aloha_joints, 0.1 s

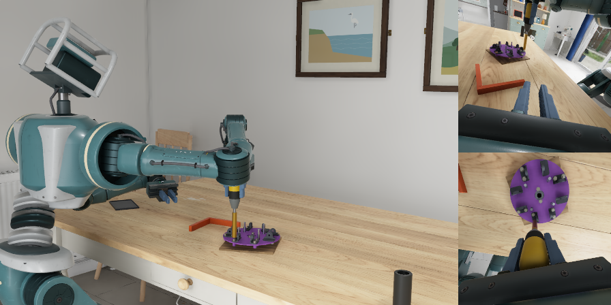R joints 83 66 -69 112 -87 104 21, 412 -311 181, 1 1 -100, 41 -91 0, 36. L joints 38 16 -22 68 104 -99 99, 473 54 91, -34 -92 -22, -94 34 0, 18. Torso joints 310. Base. Camera -783 -1405 543, 72 68 -14, 68 -73 0
[0.667, 0.276, -0.379, 1.191, 1.818, -1.719, 1.724, 0.16, 1.443, 1.157, -1.205, 1.952, -1.526, 1.809, 0.371, 0.33, 0.310, 0.000, 0.000, 0.000]

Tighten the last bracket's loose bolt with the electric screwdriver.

[0.666, 0.275, -0.380, 1.190, 1.818, -1.719, 1.722, 0.16, 1.457, 1.118, -1.203, 1.916, -1.532, 1.826, 0.373, 0.00, 0.311, 0.000, 0.000, 0.000]
